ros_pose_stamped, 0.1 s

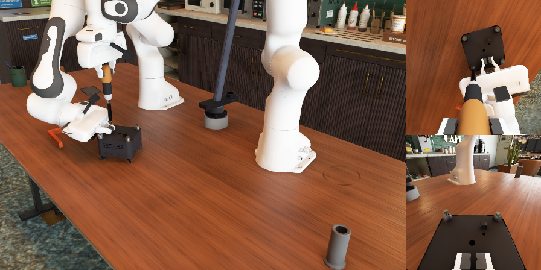R 451 -55 855, -59 77 -25, 79 61 0, 5. L 420 -95 1040, 1 -1 -100, 92 39 1, 34. Camera 975 980 1368, -61 -66 -43, -74 67 1
right_pose: {position: {x: 0.4508, y: -0.0546, z: 0.8545}, orientation: {x: -0.348, y: -0.711, z: -0.270, w: 0.548}}
right_gripper: {position: 0.0055}
left_pose: {position: {x: 0.4197, y: -0.0954, z: 1.0395}, orientation: {x: 0.553, y: 0.833, z: -0.001, w: 0.007}}
left_gripper: {position: 0.0342}

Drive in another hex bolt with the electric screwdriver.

right_pose: {position: {x: 0.4499, y: -0.0553, z: 0.8496}, orientation: {x: -0.350, y: -0.712, z: -0.267, w: 0.546}}
right_gripper: {position: 0.0077}
left_pose: {position: {x: 0.4199, y: -0.0953, z: 1.0404}, orientation: {x: 0.553, y: 0.833, z: -0.002, w: 0.007}}
left_gripper: {position: 0.0277}
